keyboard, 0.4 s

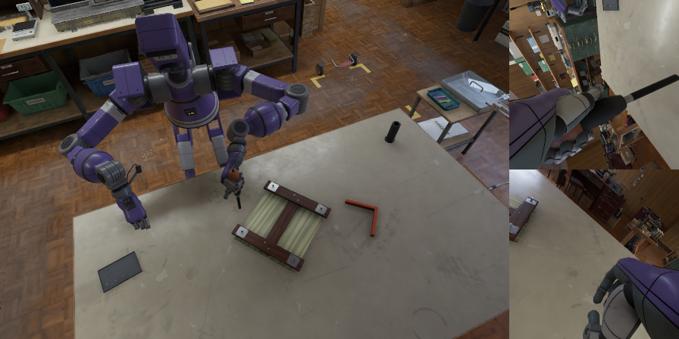R -444 946 505, -1 100 0, 54 0 -84, 5, tips 17 33 107, 18 61 108, 6 44 74, -10 40 66. L -73 806 517, 56 35 -75, 82 -9 57, 0, tips 65 -96 79, 21 -29 72, 5 -25 64, -11 -25 58. Base. Camera 1119, -4 79 61, 100 5 0

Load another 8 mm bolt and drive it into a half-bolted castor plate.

B 11 -68 2.4
